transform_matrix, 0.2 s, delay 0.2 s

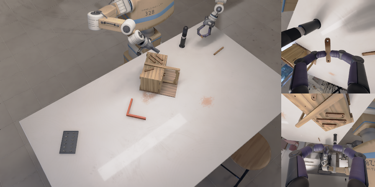R 389 -236 1039, 1 65 -76, -100 -6 -6, 22, tips 0 -19 130, 0 19 131. L 381 227 884, 0 -50 -86, 48 76 -45, 7, tips 0 12 129, 0 -12 130. Base. Camera 1189 -945 2135, -44 33 -84, 59 81 0
right matrix: 0.083 -0.997 0.011 0.389 -0.758 -0.055 0.650 -0.236 -0.647 -0.062 -0.760 1.039; gripper: 0.022; thumb: 0.000 -0.019 0.130; index: 0.000 0.019 0.131
left matrix: -0.879 0.476 -0.004 0.381 0.413 0.758 -0.505 0.227 -0.237 -0.445 -0.863 0.884; gripper: 0.007; thumb: 0.000 0.012 0.129; index: 0.000 -0.012 0.130
base: 0.000 0.000 0.000

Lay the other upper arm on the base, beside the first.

right matrix: 0.224 -0.975 0.005 0.391 -0.519 -0.115 0.847 -0.202 -0.825 -0.193 -0.532 1.049
left matrix: -0.996 0.083 -0.014 0.414 0.067 0.679 -0.731 0.145 -0.051 -0.729 -0.682 0.925; gripper: 0.000; thumb: 0.000 0.005 0.125; index: 0.000 0.000 0.123
